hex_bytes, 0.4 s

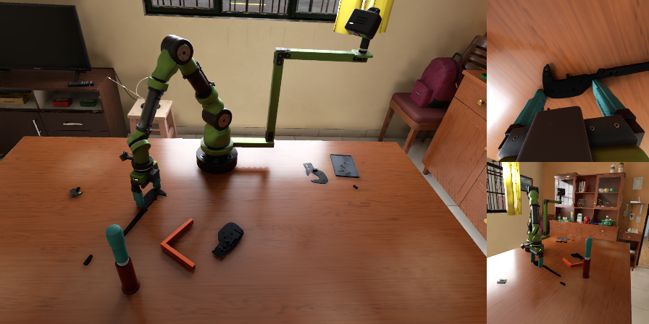R -301 785 812, 0 100 0, -33 0 -94, 93. Camera 797, 3 61 79, 100 -5 0

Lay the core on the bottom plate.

7FF8028098008008006E7
